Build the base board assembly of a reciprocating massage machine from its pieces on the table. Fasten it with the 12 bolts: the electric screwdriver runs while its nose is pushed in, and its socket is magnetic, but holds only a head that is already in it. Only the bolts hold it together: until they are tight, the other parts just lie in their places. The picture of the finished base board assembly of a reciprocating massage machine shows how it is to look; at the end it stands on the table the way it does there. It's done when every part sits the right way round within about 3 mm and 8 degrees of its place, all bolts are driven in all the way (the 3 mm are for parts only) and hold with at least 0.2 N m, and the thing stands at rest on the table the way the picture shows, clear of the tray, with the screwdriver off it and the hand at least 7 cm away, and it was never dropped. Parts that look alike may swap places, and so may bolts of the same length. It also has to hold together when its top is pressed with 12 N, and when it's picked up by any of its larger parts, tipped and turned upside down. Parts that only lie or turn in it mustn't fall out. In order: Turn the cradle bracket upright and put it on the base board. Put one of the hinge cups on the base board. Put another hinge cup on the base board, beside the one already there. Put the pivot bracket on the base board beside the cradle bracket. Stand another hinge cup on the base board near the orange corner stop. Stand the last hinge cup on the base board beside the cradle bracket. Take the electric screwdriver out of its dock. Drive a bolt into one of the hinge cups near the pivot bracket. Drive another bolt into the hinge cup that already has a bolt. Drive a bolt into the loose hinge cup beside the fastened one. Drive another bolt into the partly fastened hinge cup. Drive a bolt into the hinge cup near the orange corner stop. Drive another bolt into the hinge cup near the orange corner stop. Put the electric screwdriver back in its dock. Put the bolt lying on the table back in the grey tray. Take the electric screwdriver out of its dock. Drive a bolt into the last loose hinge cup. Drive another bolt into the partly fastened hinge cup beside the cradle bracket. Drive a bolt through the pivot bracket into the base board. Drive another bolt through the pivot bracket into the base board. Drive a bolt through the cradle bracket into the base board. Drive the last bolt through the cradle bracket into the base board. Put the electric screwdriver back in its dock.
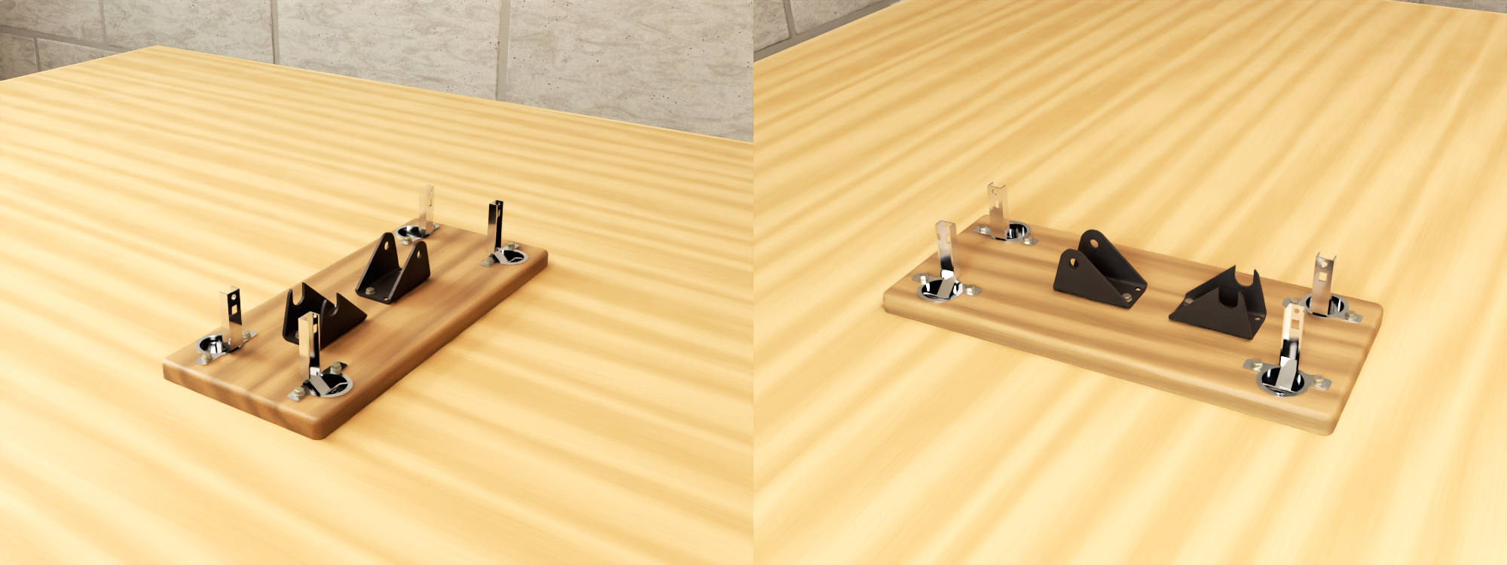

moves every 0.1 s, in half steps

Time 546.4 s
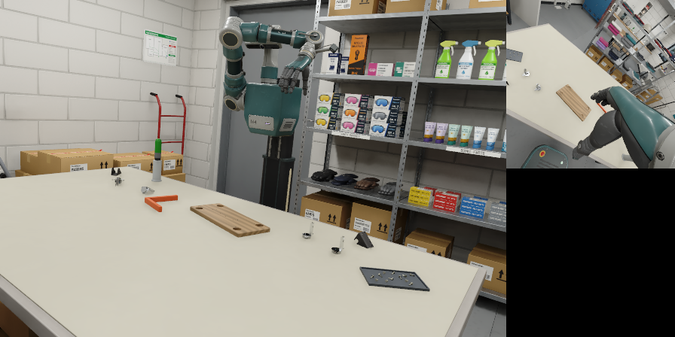C511 R541493621500600500439500420096t515488623i521606624m504606625r487607622l472604602e474442654

R501500502
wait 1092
Rm500499500
Ri498500500m500485500r500492501l500499501
Ri496500500m500453485r500462496l502480507
Ri495500500m501445465r502437471l505448498
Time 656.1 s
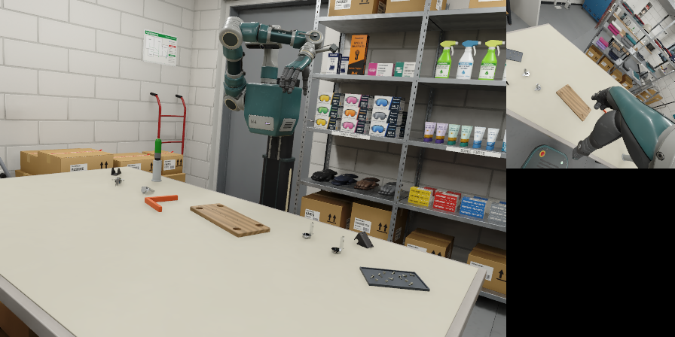C511 R541493621500600500439500420093t515488623i519606624m504587624r487594623l472600605e474442654

Rm502457453r502446450l507437471
Ri498500500m502481463r502472451l505457452
Rr501495472l502486460
Rl500500482
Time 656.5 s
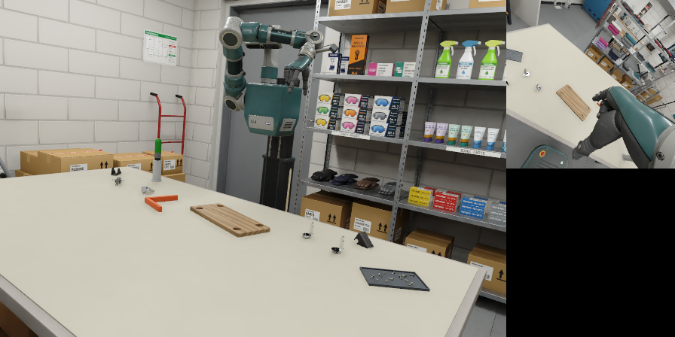C511 R541493621500600500439500420071t515488623i516605624m506543575r490540568l478539563e474441654

Rr500501497
Rr500500498l501500498
hold
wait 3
R499500503500498500500
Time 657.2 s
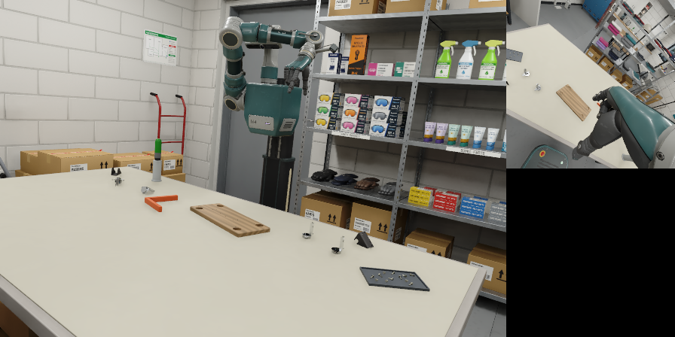C511 R541493621500600500439500420071t515488623i516605624m506543574r490540566l479539560e474442654

R496500502504494500500
R492500501507492501500
R487502501510488502500
R484502503512482503500
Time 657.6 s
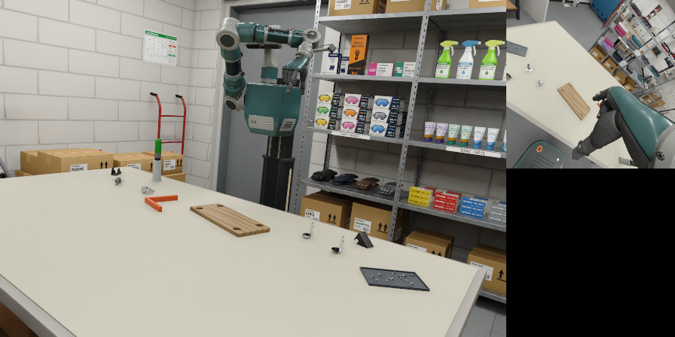C511 R539494621499600505445503417071t515488623i516605624m506543574r490540566l479539560e472443653

R479502502517478504500
R472504501519476503500
R470506500519472505500
R465508500521466504500e455524491
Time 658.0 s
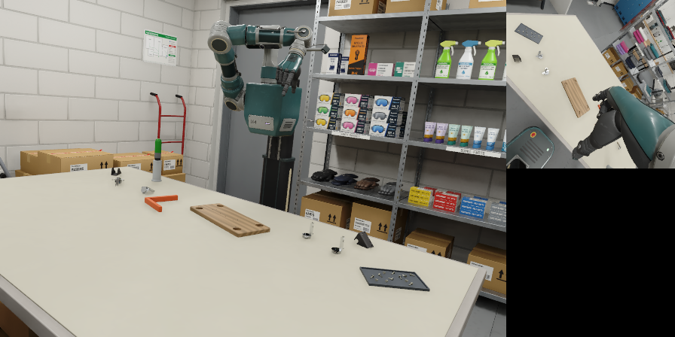C511 R532495621493598519464516408071t515488623i516605624m506543574r490540566l479539560e464448650

R461510501523462503500
R456514499524460501500
R452518499524456501500
R449520498524452501500e442546492
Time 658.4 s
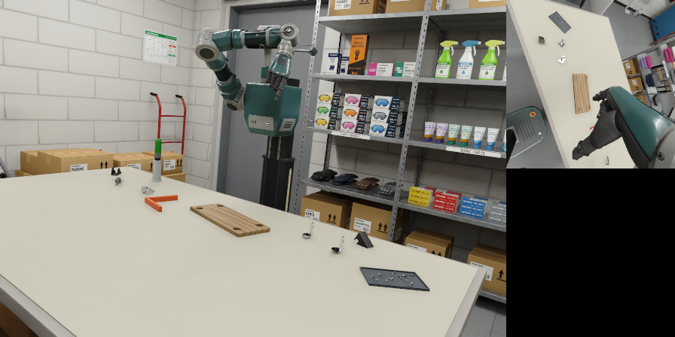C511 R521498621483593533494533406071t515488623i516605624m506543574r490540566l479539560e452456647

R447524499525450498500
R445528499524446496500
R441534499522444495500e439562500
R441538499521442493500
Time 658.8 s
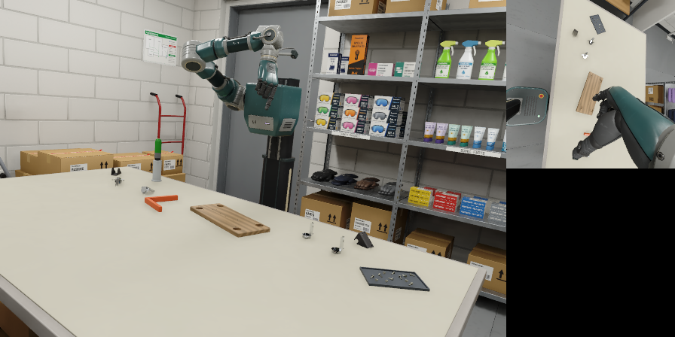C511 R508505621471587540532548418071t515488623i516605624m506543574r490540566l479539560e439468646

R442544501519442490500
R442548501517440489500e444574511
R442552503513440486500
R446556506513440484500e451576518
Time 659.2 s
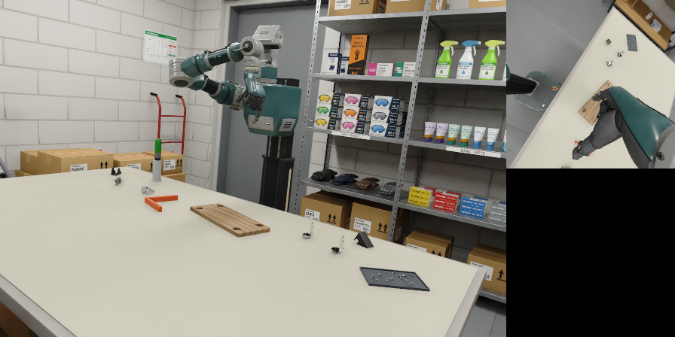C511 R496514621463585536564552443071t515488623i516605624m506543574r490540566l479539560e427485648

R449560507510440483500
R453562507509442481500
R458566509507444480500e465574530
R462566512504446479500
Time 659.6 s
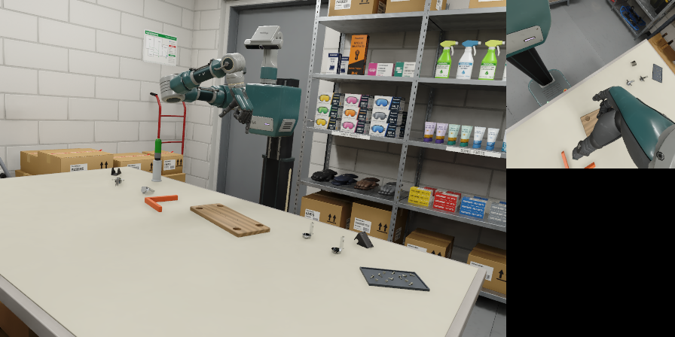C511 R484530622462590524590542486071t515488623i516605624m506543574r490540566l479539560e418502654

R467564514503448477500
R472562516501450476500e474564537
R477562518498454475500
R481558521499458477500
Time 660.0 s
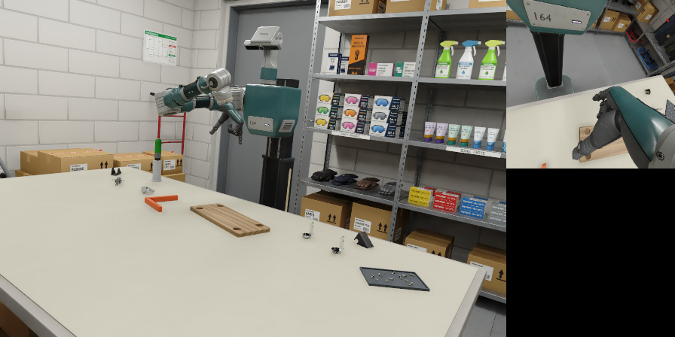C511 R478544625473596512595524520071t515488623i516605624m506543574r490540566l479539560e412516662

R484556520497462477500e488550538
R489552520497464477500
R492546521496468480500
R495542519497472482500
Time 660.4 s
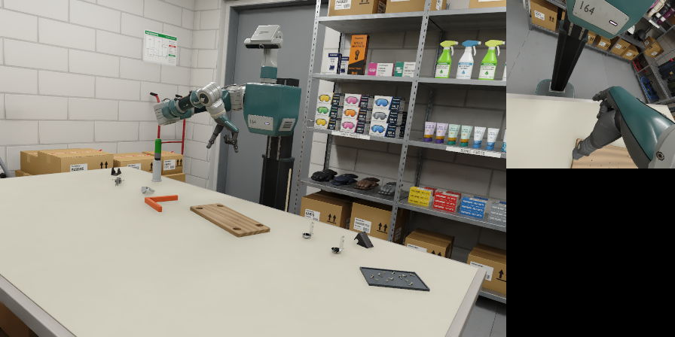C511 R475555630487599504589510544071t515488623i516605624m506543574r490540566l479539560e410527670

R497534519497476482500
R498530516496480484500e494520527
R499524513497486488500
R503518512499488492500
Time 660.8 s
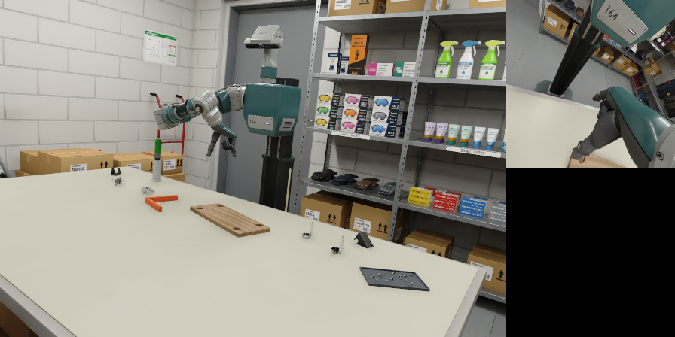C511 R475562633498600501583501556071t515488623i516605624m506543574r490540566l479539560e409532675

R503512507498492494500
R502506506498496496500
hold
R503500501
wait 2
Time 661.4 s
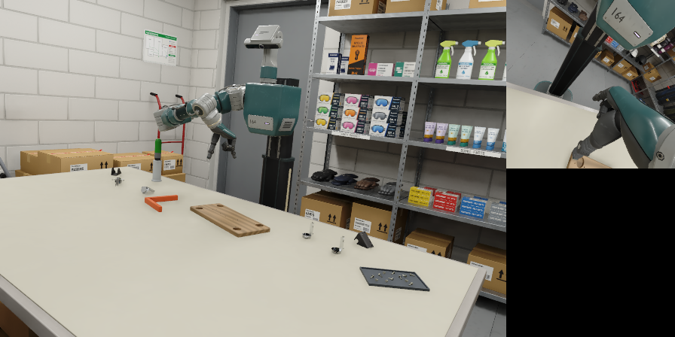C511 R475563634500600500581500558071t515488623i516605624m506543574r490540566l479539560e409534677

hold
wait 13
R502508499
R504522498t500508502i500493502m500500499r500500499l500500499
R503544497t500515504i500485504m500500497r500500497l500500498
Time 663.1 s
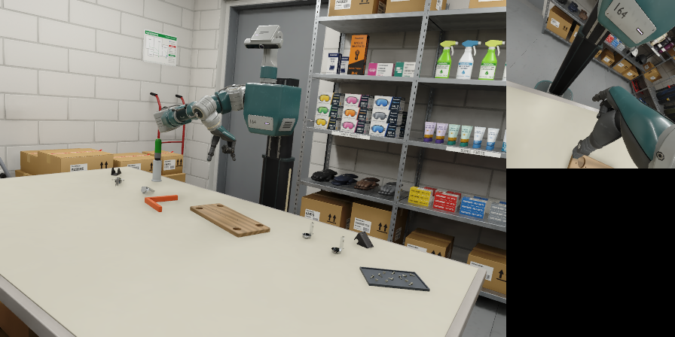C511 R475566633500600500581500558066t515491624i516602625m506543574r490540565l479539559e409535677

R505566496t500527504i500473504l501500497
R505582496t500525502i500476502m500500497r500500497
R504586494t501523500i501478500m500500497r500500497l501501497
R505574496t500509499i500493499m500500497r500500497
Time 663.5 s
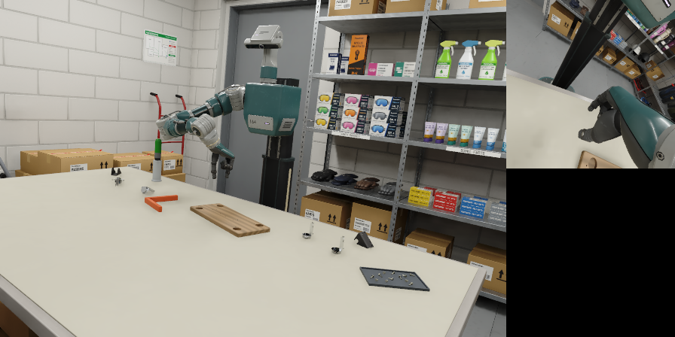C511 R475584632500600500581500558023t516520627i516573628m506543570r490540562l479539556e412543680

R506552498t502524491i502477491m500500497r500500497l500500498
R504528498t499508498i499493498m500500502r500500502l500500502
R504510498t499499499i499502499r500500503
Rt499485502i498516502l500500502
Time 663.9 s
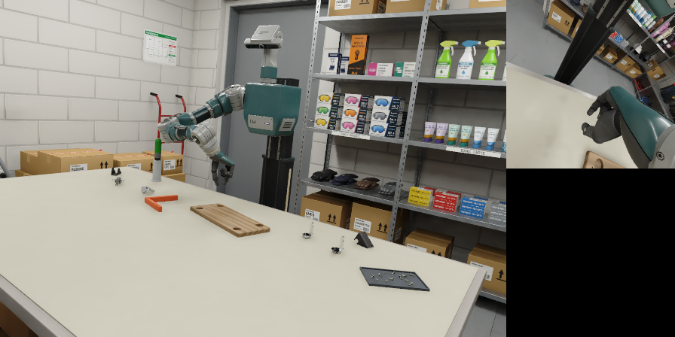C511 R476589632500600500581500558007t515531624i516564625m506543570r490540562l479539556e413546681

R503500501t499486501i499513501m500500502r500500502l500500502
Rt500491500i500508500m500500502r500500502
Ri500503500m500500502r500500502l500500502
Rm500501502r500500502
hold
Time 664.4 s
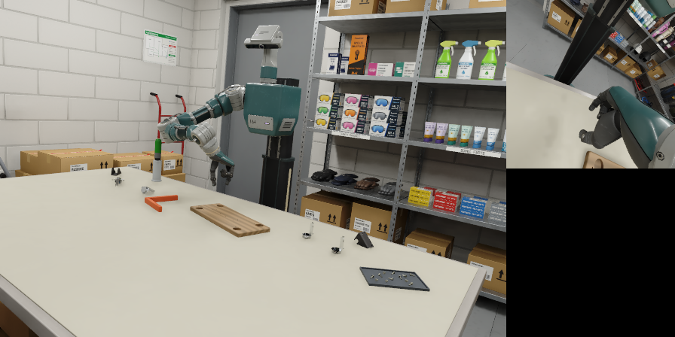C511 R476590632500600500581500558027t515517624i515576625m506543573r490540565l478539559e413546681

B500502500
B500508500
B500515500
B500523500
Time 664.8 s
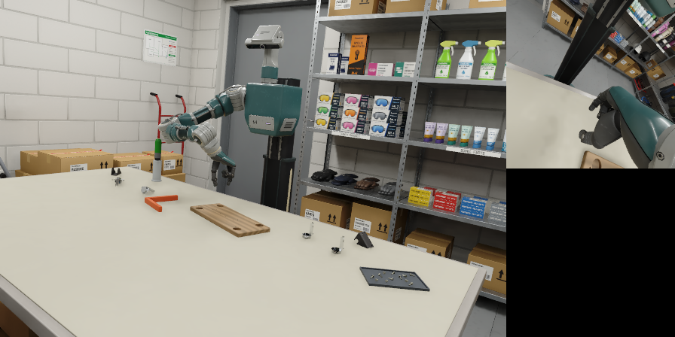C511 R478590630500600500581500558028t515517624i515576625m506544574r490540566l478539559e416546679

R504500498500498500500 B500530500
B500536500
B500542500
R503498501 B500548500
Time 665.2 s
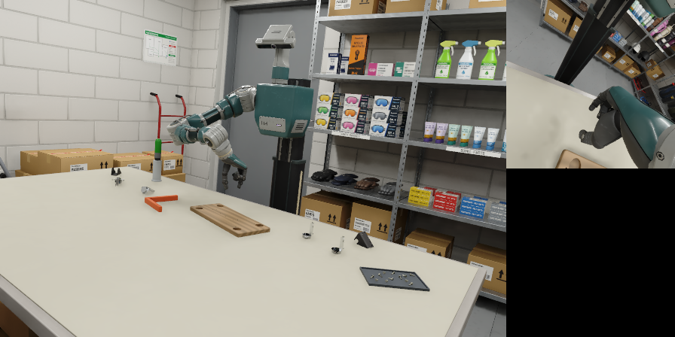C511 R490590621501600500581500559028t515517624i515576625m506544574r490540566l478539559e428546669

B499553500
B499557500
B500561500
B500565500
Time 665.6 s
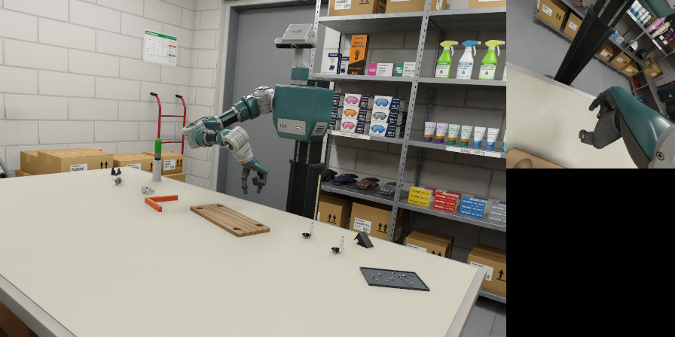C511 R510589606500600500581500559028t515517624i515576625m506544574r490540566l478539559e448546654

B500568500
B499570500
B499571500
B500571500
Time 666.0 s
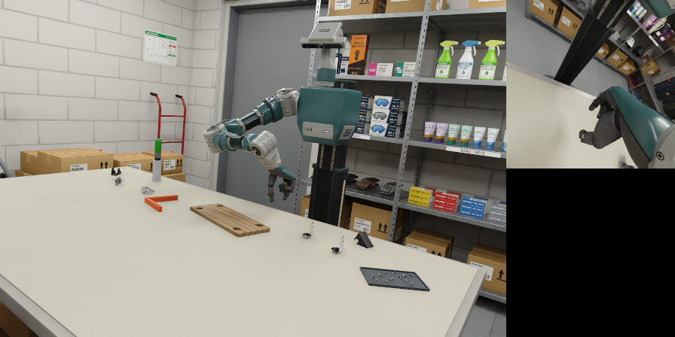C511 R535589588500600500581500559028t515517624i515576625m506544574r490540566l478539559e472546636

B500571500
B500570501
B500569501
B500566500
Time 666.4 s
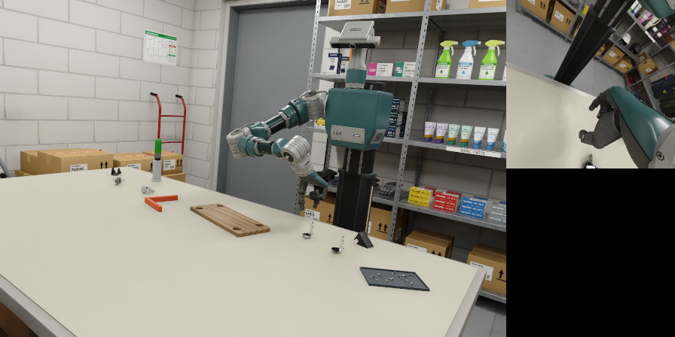C511 R560589569500600500581500559028t515517624i515576625m506544574r490540566l478539559e497546617

B499563499
B499559500
B500555500
B500551500
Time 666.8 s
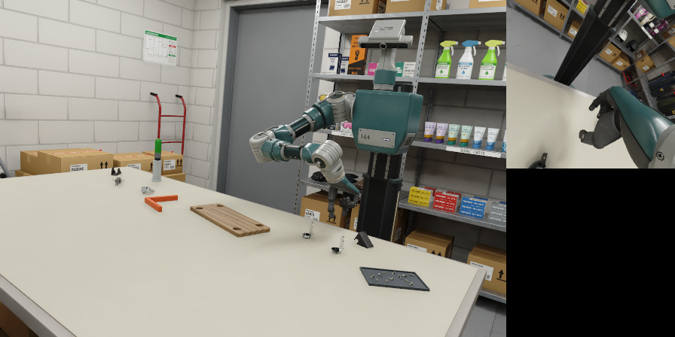C511 R581589553500600500581500559028t515517624i515576625m506544574r490540566l478539559e518546602

B500545500
B500539500
B500533500
B500526500
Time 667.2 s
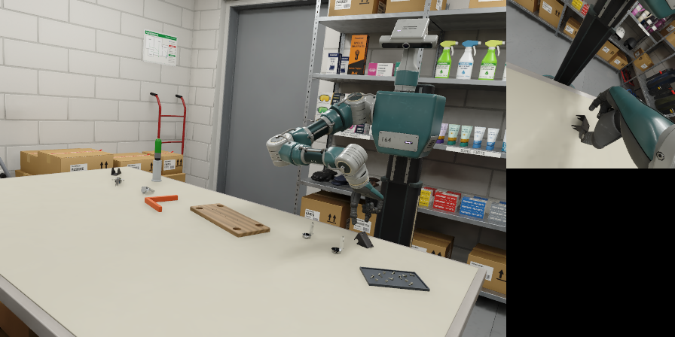C511 R595589542500600500581500559028t515517624i515576625m506544574r490540566l478539559e532546591

B500519500
B500512500
hold
hold
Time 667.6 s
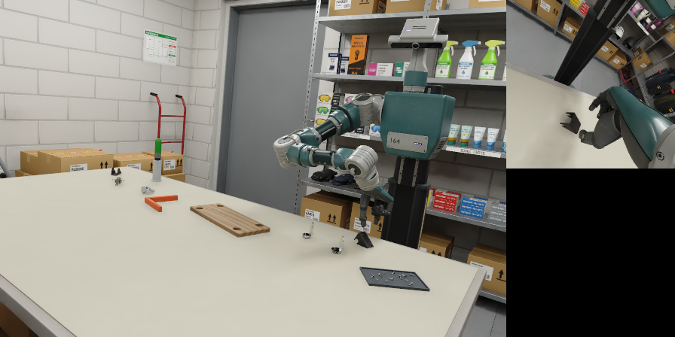C511 R600589539500600500581500559028t515517624i515576625m506544574r490540566l478539559e537546588

hold
hold
hold
hold
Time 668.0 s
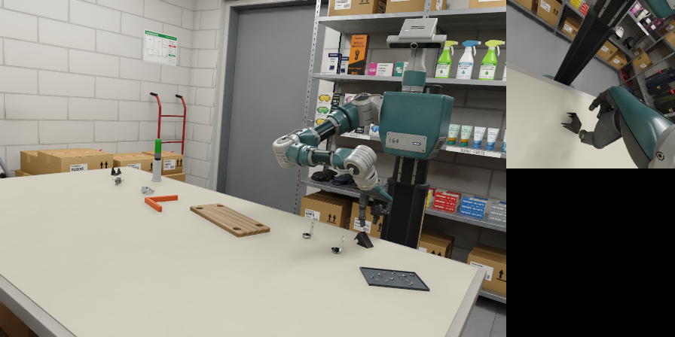C511 R599589539501600500581500559028t515517624i515576625m506544574r490540566l478539559e537546588

hold
hold
hold
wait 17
R502504504494500496500
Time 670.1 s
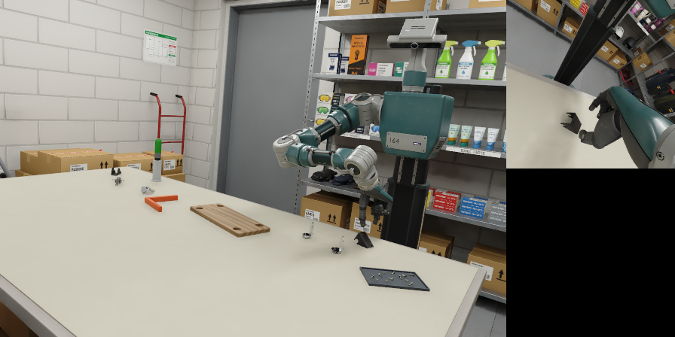C511 R599589539500600500581500559028t515517624i515576625m506544574r490540566l478539559e537546588

R499508507488500492500
R493514514478500483500
R490520517468500477500
R489526520463500474500
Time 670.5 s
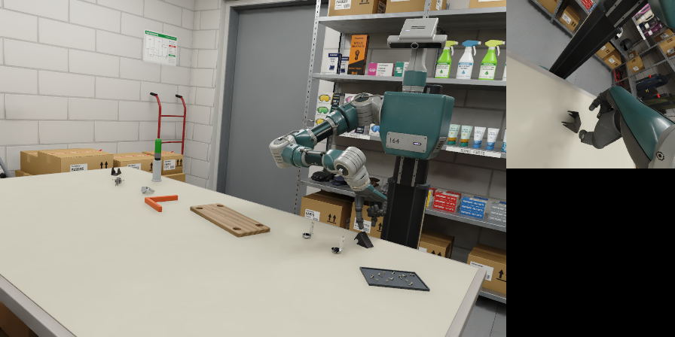C511 R598592541512598484581500559028t515517624i515576625m506544574r490540566l478539559e534548600

R489526520460500473500
R488528518460500471500
R490530517462500473500
R496530510469500478500
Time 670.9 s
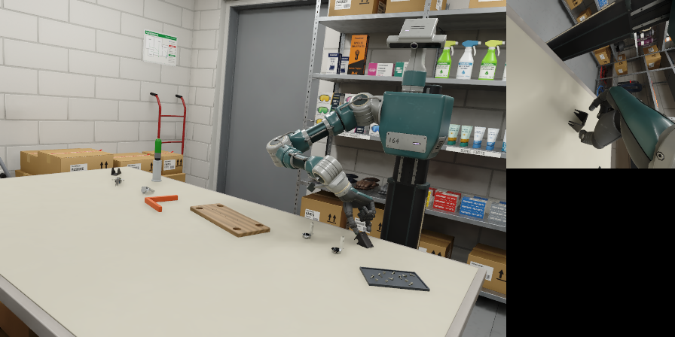C511 R596598544531585457581500559028t515517624i515576625m506544574r490540566l478539559e533551621

R501530502478500483500
R508528492487500490500
R512524488
R511516491
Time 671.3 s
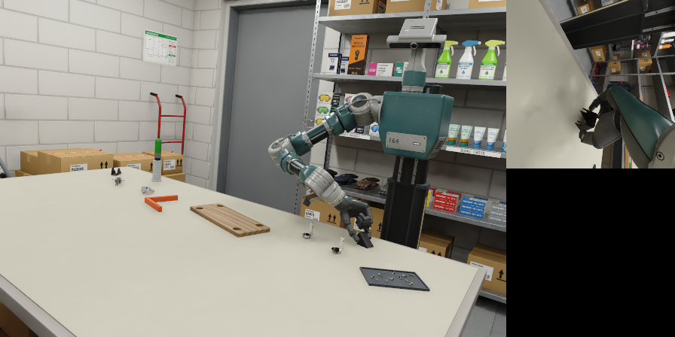C511 R597604543538576448581500559028t515517624i515576625m506544574r490540566l478539559e536554626

R507508495
R504504498
hold
hold
Rm500499501
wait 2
Rm500500501
Rt500502500i500498500
Rt500505500i500495500
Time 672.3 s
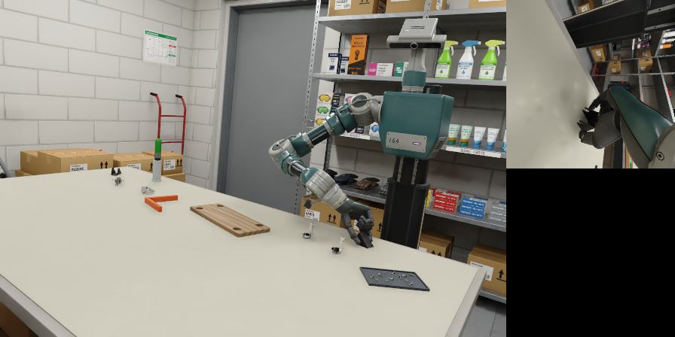C511 R597605542538577448581500559027t515517624i515576625m506543574r490540566l478539559e536555625

Rt500505500
Rt500505500i500495500
Rt500504500i500495500
Rt500504500i500495500
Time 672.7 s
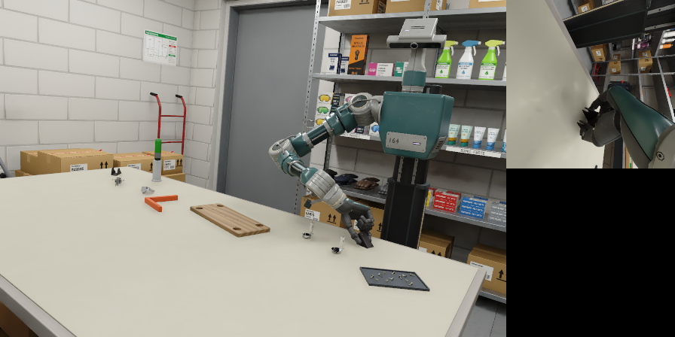C511 R597605542538577448581500559019t515522625i515570625m506543574r490540566l478539559e536555625

Rt500499500i500495500
Ri500495500
Ri500495500
Rt500503499i500498499
Rt501509499i501494498m500500499r500500499l501500499
Rt501513498i502489497m500500497r500500497l501500497
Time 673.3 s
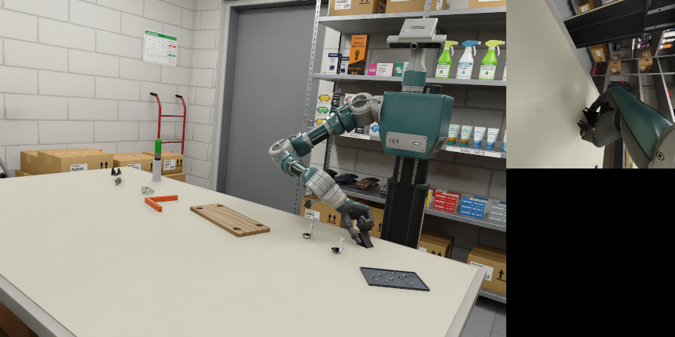C511 R597605542538577448581500559017t515523624i515565625m506543574r490540566l479539559e536555625

Rt501514497i502487496
Rm500500497r500500497
Rt501513497m500500497r500500497l500500498
Rm500500497l501500498
Rm500500497r500500497l501501498
Rm500500497r500500497l500501498
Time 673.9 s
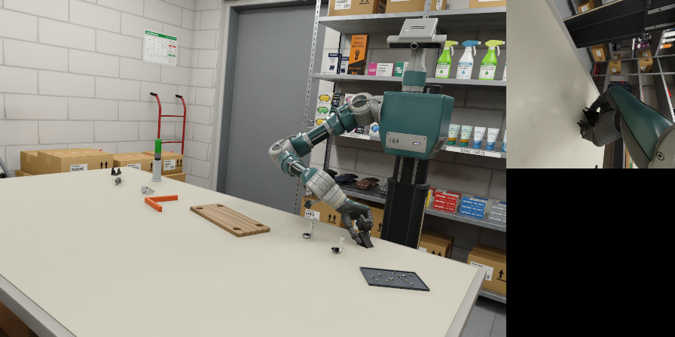C511 R597605542538577448581500559015t515524624i516565625m507543568r490540560l479540554e536555625

Rm500500497l500500498
Rm500500497r500501497l500500498
Rl500501498
R502496499503500503500m500501498
R504492498507500506500r499501499
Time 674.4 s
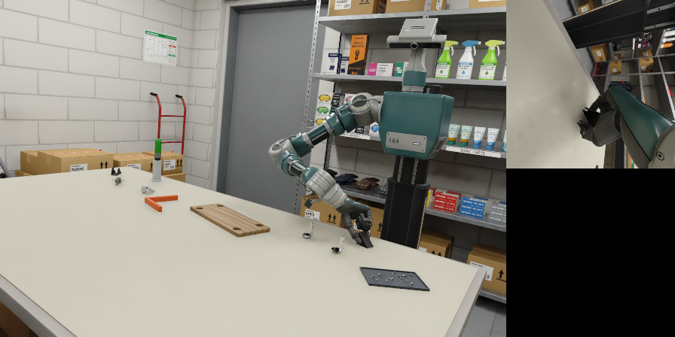C511 R597605542537578449581500559015t515524624i516565625m507544564r490541557l479541551e536554625

R504486498513500510500m500501499r499502499l500501499
R506480498520500516500m500501499
R505478496525500518500
R506482493528500519500r500501500
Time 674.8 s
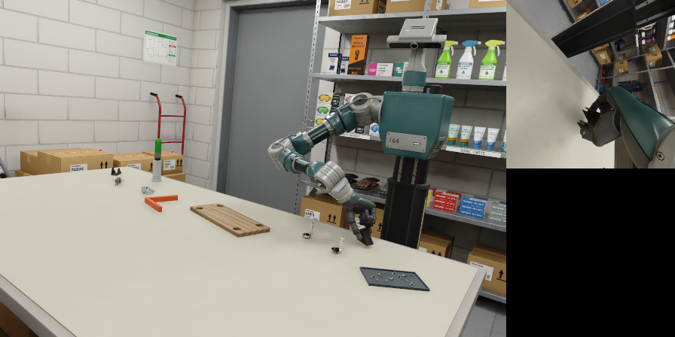C511 R598602542529587460581500559016t515524624i516565625m507545563r490542556l478542551e535553617

R504488494528500521500e494488440
R507490495528500521500
R507490495528500521500
R507490495528500521500
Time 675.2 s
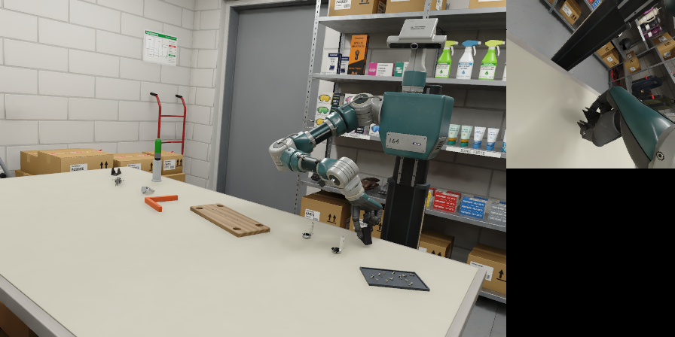C511 R598600541513598482581500559016t515524624i516565625m507545563r490543556l478542551e535551603

R507494495529500522500
R507496495529500522500
R507498495528500521500
R507500495528500521500
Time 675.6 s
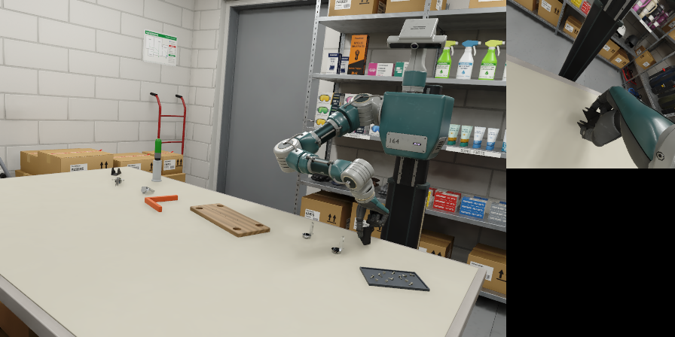C511 R598599541497600504581500559016t515524624i516565625m507545563r490543556l478542551e538550590

R507500495528500521500t501514497
R507500495528500521500
R507502497528500521500e522484445
R507502495528500521500e521474441
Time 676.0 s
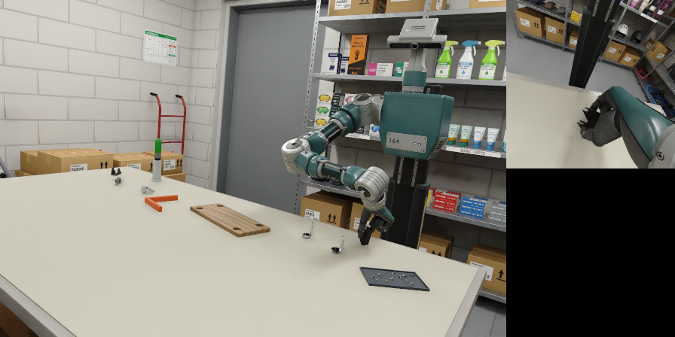C511 R598600541482595526581500558016t515524624i516565625m507545563r490543556l478542551e543548578

R507502495528500521500e523470442
R507504495528500521500e526472443
R505504496526500520500e527474447
R505504496526500520500e531476450
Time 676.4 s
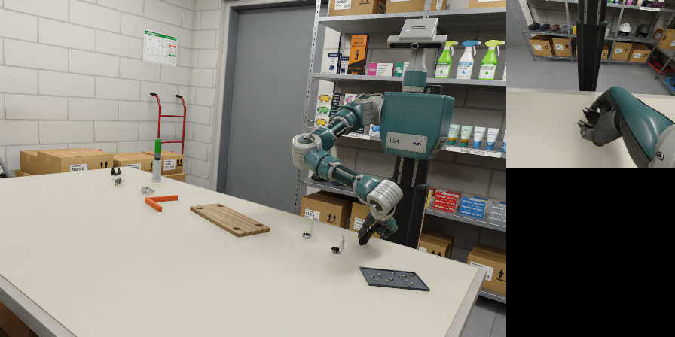C511 R599600540468584545581500558016t515524624i516565625m507545563r490543556l478542551e549542565

R504502498520500516500e529480460
R504502498513500510500e521486472
R502500499507500506500
R502500499
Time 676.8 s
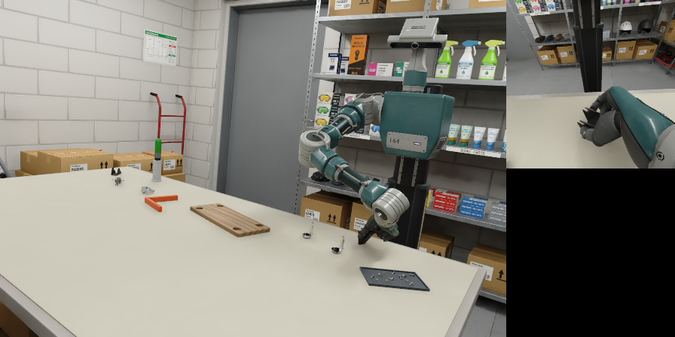C511 R598600540463577552581500558016t515524624i516565625m507545563r490543556l478542551e553539559

R503500501
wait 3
Rt502514497
Rt502512497i501490497
R503502501t502510498i501492498
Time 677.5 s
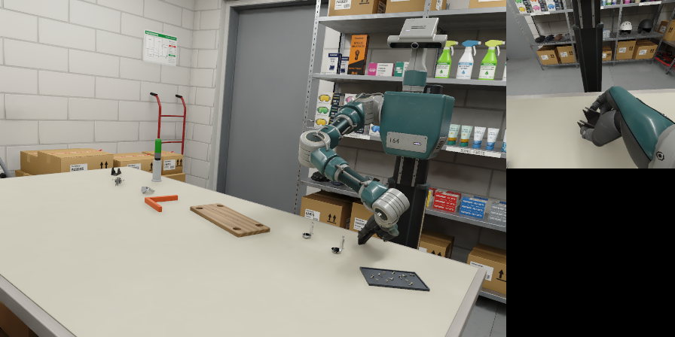C511 R599600540463577552581500558016t515524624i515565625m507545563r490543556l478542551e553539559

R504504498502500499500t501509498i501493498
R507506495t500507499i501494499m500500501l500500501
R508508494t499506499r500500501
R508510494i500495499m500499502l501499502
